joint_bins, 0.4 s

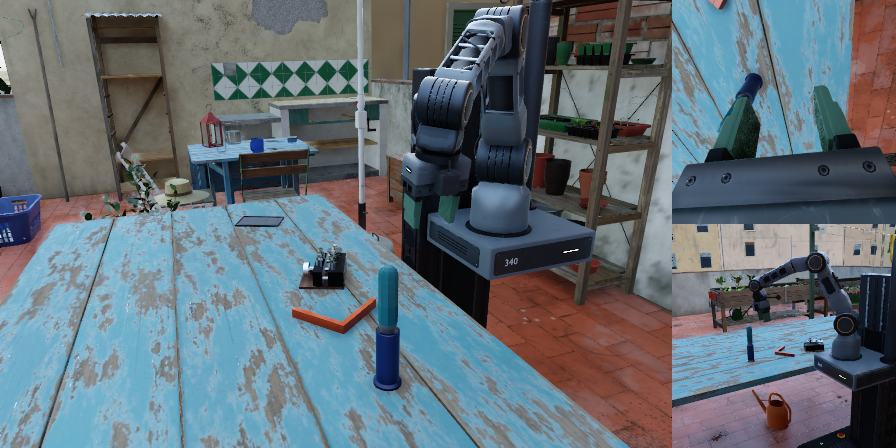R joints 49 21 93 -8 73 -46, 331 -352 1028, -18 1 -98, 1 100 1, 54. Torso joints 472. Base. Camera 1003 -742 1277, -90 30 -32, 32 95 -3

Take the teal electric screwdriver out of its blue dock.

135 186 45 128 152 118 148 128 128 128 128
